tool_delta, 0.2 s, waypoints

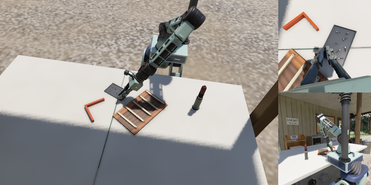R -66 1002 859, -58 81 -5, -8 0 100, 13. Base. Camera 1035, 4 75 66, 100 -5 0

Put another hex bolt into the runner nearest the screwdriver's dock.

R498503503502500497500 B500500500
